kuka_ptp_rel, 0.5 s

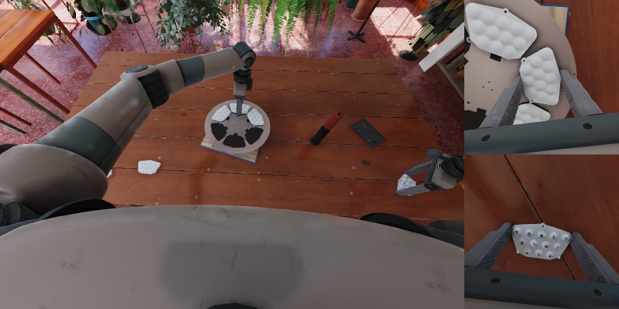R joints 42 90 -83 86 -86 48 -58, 348 -727 12, 0 0 -100, 80 -61 0, 102. L joints 69 7 -82 67 -112 86 -37, 679 -11 73, 1 0 -100, 100 -10 1, 64. Torso joints 761. Base. Camera 116 0 704, 43 2 -90, 5 -100 0

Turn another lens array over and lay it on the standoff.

R: PTP_REL {A1 0.35, A2 0.71, A3 0.45, A4 0.90, A5 -0.21, A6 0.78, A7 0.34}
R: GRIP(91.8)
L: GRIP(75.5)
